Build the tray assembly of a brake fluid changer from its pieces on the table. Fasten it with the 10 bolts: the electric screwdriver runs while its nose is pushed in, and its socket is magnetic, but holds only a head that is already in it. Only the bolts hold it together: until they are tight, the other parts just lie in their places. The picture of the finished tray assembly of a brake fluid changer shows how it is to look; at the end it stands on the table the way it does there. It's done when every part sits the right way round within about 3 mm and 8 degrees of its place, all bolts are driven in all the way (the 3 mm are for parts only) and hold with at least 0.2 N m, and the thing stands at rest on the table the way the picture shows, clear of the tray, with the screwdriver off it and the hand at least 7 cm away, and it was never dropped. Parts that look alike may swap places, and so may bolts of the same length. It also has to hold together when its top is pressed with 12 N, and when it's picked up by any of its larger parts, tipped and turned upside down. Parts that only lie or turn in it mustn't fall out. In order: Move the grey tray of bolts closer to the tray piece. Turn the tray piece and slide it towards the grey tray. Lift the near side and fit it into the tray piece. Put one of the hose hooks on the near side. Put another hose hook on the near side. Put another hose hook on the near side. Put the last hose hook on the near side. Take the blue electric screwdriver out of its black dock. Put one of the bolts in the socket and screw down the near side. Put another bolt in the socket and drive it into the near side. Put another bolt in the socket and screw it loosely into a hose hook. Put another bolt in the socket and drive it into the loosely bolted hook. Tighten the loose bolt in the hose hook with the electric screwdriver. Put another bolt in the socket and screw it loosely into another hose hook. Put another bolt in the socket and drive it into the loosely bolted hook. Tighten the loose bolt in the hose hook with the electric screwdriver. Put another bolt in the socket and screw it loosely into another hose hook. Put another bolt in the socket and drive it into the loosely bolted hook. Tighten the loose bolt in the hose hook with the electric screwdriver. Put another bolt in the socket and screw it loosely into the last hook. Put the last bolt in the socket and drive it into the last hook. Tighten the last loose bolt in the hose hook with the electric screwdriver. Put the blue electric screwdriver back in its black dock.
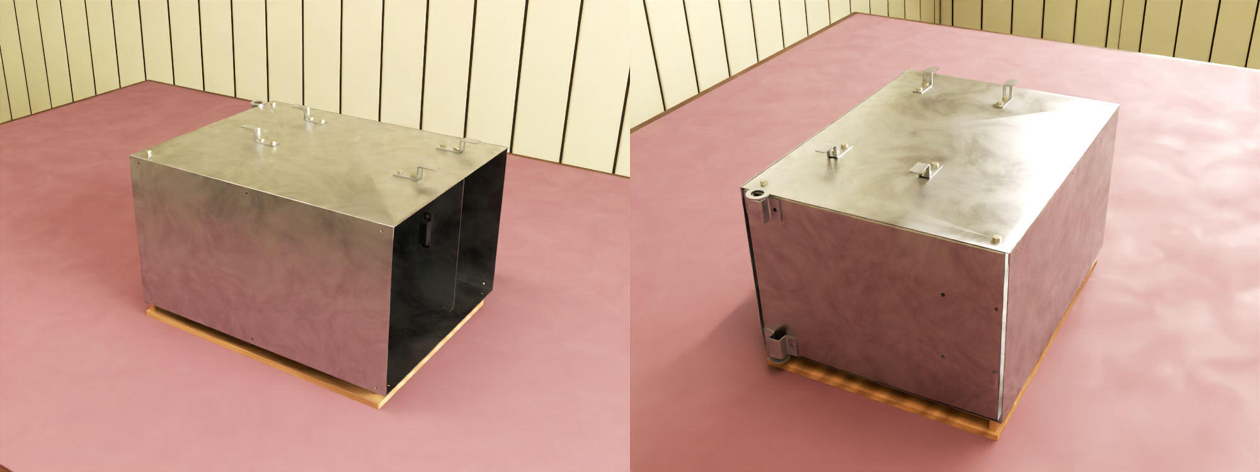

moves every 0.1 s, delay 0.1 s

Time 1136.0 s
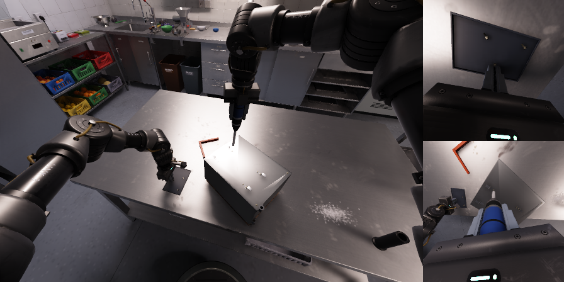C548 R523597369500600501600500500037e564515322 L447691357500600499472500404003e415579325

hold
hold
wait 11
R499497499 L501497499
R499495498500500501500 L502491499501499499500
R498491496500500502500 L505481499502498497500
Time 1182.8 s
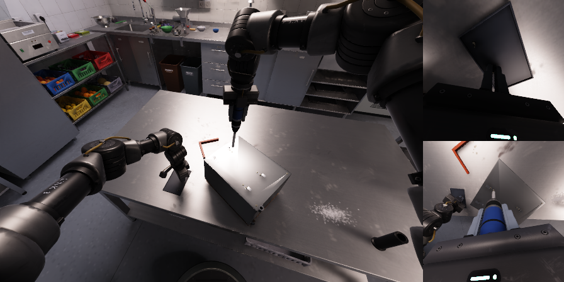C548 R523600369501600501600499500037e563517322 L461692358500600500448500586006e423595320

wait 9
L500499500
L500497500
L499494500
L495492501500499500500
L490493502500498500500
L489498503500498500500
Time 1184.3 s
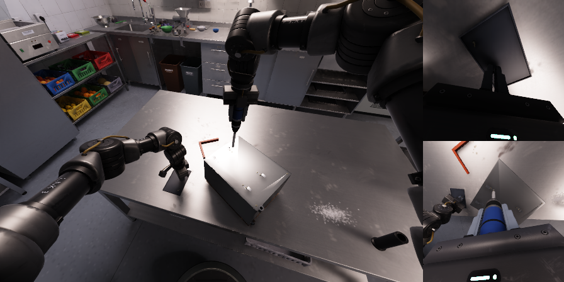C548 R523600369500600501600500500037e563517322 L460689359500600500448500585006e421594320

L491503503500498500500
L496506502
L499506500
L501504499
L500502500500500500515
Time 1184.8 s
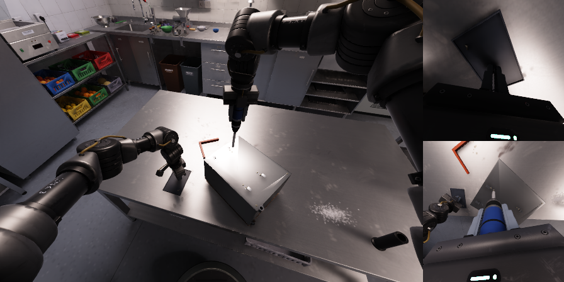C548 R523600369501600501600499500037e563517322 L457691360500600500446500584006e421595320

L499501500500500500506
hold
hold
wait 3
L500499500
L500498500
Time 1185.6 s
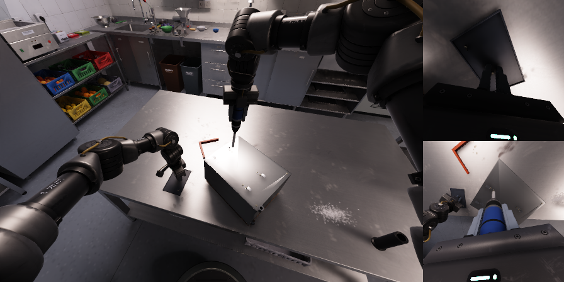C548 R523600369501600501600499500037e563517322 L457692360500600500446500584012e421595320

L501495500
L502492501
L505488503
L509487505
L510489506
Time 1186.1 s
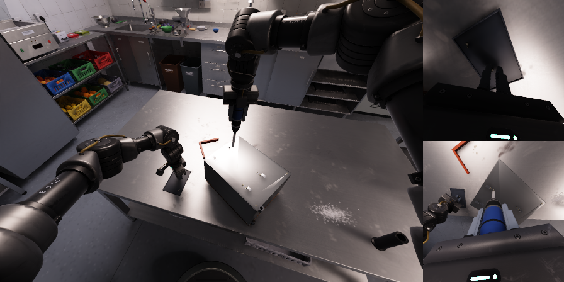C548 R523600369501600501600499500037e563517322 L458689360500600500446500584012e421593320

L508492505
L504496502
hold
hold
hold
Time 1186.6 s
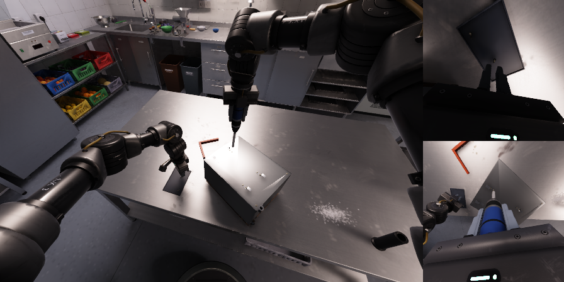C548 R523600369500600501600500500037e563517322 L461685362500600500446500584012e424591322

hold
hold
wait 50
L500500500
L501503500
L501507499
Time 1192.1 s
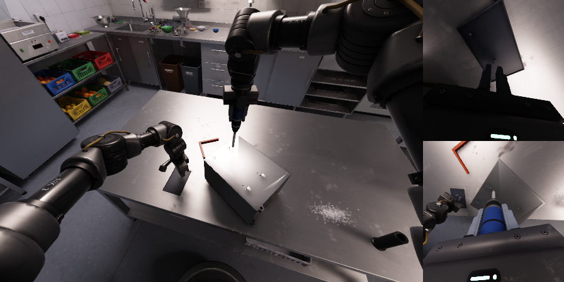C548 R523600369501600501600499500037e563517322 L461686362500600500446500584012e425591322

L500510498500501500500
L500511499
L501510500
L501507499
L500504499
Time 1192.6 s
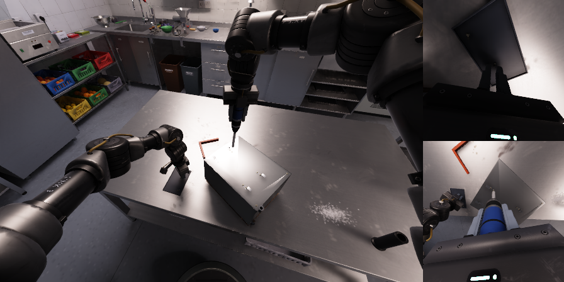C548 R523600369501600501600499500037e563517322 L461690362500600500447500585012e427594321

L500503500
hold
L500500499
L499499499500501500494
hold
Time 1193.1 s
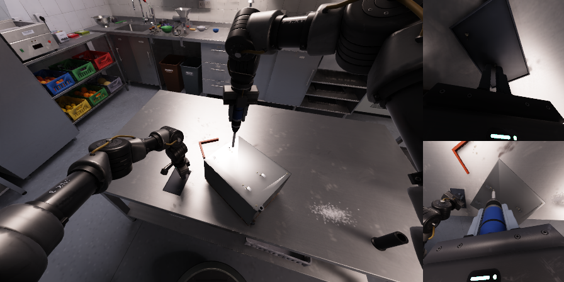C548 R523600369500600501600500500037e563517322 L461692362500600500447500585012e427595320

hold
hold
hold
hold
L500500500500500500495
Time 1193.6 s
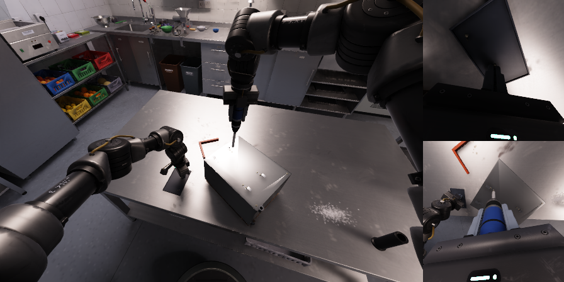C548 R523600369501600501600499500037e563517322 L461692362500600500447500585003e427594320

hold
hold
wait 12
L500499499
R500497499 L501496499501501499500
R499496499 L501491500501502499500
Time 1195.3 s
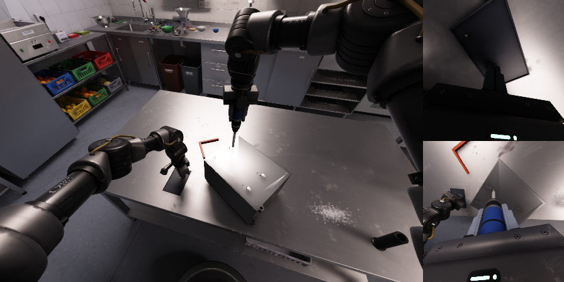C548 R523600369500600501600500500037e563517322 L461692362500600500447500585002e427594320

R499494498500500501500 L502484499501508498500
R498493497500500502500 L504478498502514497500
R499491495500500503500 L505472497504523496500
R498489494500500504500 L507469497505531495500
R498488494500500505500 L507470496507537494500
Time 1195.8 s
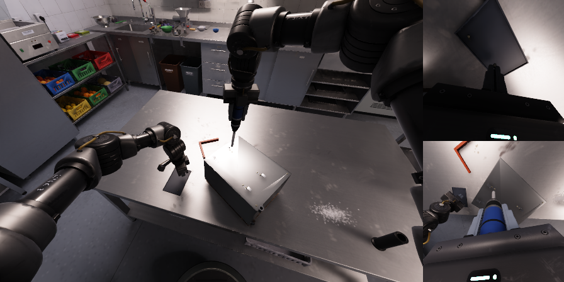C548 R522598368498600500600502500037e565516322 L463683361504600503465499593002e419590321

R497487493500500506500 L508472496508539494500e472480501
R496486492500500507500 L508476496510540494500
R496485491500500508500 L509478497511540495500
R496485490500500510500 L508478497512540496500
R495485489500500511500 L508478497514540497500
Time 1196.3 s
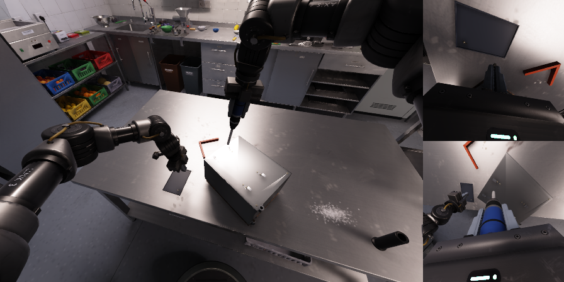C548 R521590364486599501599514500037e577513320 L467668360520597512537482591002e404579321

R494487488500500510500 L508480496515539497500
R493488488500500510500e525501495 L508481496516539498500e481485496
R492490488500500511500 L508481497517538498500
R492491488500500511500 L508481497518537499500
R491495488499500510500 L509481496519536500500
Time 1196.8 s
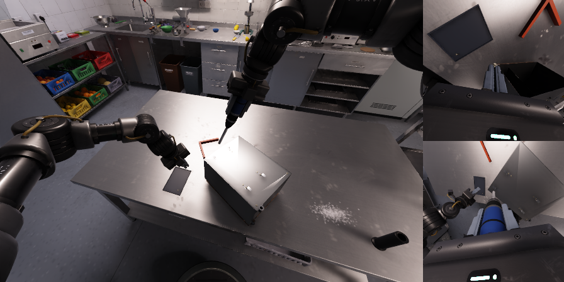C548 R517585358468595501595532500037e590516318 L471658358534592520583461540002e395573319

R491495488500500509500 L510480496520536501500
R491496489500500508500 L509480496521536501500
R492496491500500507500 L509481496523536501500
R493498492500500505500 L508480496524535502500e487490495
R493500493500500505500 L509479496525534503500
